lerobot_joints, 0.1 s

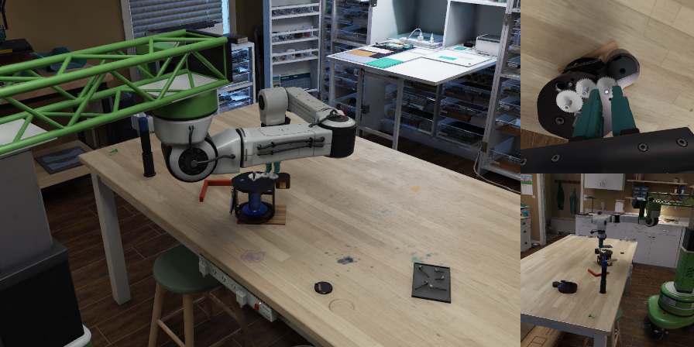R joints 30 86 -91 96 -94 90 41, 777 158 163, 0 0 -100, 42 -91 0, 16. Torso joints 378. Base. Camera -340 -873 896, 64 63 -44, 69 -72 -2
{"j1.pos": 30.3, "j2.pos": 85.8, "j3.pos": -90.5, "j4.pos": 96.4, "j5.pos": -94.3, "j6.pos": 89.8, "j7.pos": 41.4, "grip.pos": 17, "t1.pos": 377.6, "forward.pos": 0.0, "left.pos": 0.0, "turn_left.pos": 0.0}

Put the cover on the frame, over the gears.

{"j1.pos": 30.2, "j2.pos": 87.6, "j3.pos": -88.5, "j4.pos": 96.5, "j5.pos": -92.2, "j6.pos": 91.7, "j7.pos": 41.5, "grip.pos": 17, "t1.pos": 375.6, "forward.pos": 0.0, "left.pos": 0.0, "turn_left.pos": 0.0}
